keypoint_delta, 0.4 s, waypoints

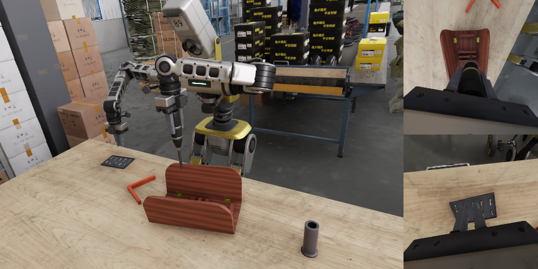R -486 620 1261, 0 100 0, 92 0 -40, 14. L -121 364 829, 0 100 0, 51 0 86, 38. Base. Camera 1462, -4 43 90, 100 10 0

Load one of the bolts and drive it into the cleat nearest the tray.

R484541457501500500499500496 L500499500481500468519500532 B500500500
